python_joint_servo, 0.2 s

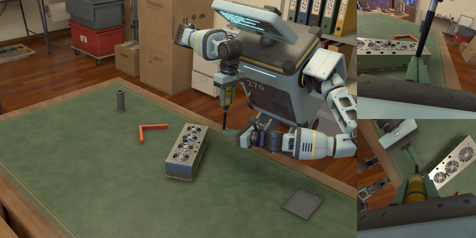R joints 144 4 -89 84 -68 93 -4, 463 57 252, 1 3 -100, 100 -9 0, 32. L joints 86 57 -74 119 137 -21 106, 462 64 115, 18 -97 -18, -98 -18 0, 2. Torso joints 328. Base. Camera 1552 898 918, -61 -63 -48, -72 69 2
right.servo_j([2.519, 0.074, -1.561, 1.474, -1.194, 1.615, -0.066])
right.gripper.move(0.032)
left.servo_j([1.504, 0.998, -1.297, 2.075, 2.399, -0.358, 1.851])
left.gripper.move(0.002)
torso.move(0.328)
base.move(0.000, 0.000, 0.000)

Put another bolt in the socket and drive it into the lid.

right.servo_j([2.511, 0.072, -1.565, 1.477, -1.199, 1.607, -0.064])
right.gripper.move(0.000)
left.servo_j([1.501, 0.998, -1.288, 2.078, 2.405, -0.358, 1.847])
left.gripper.move(0.000)
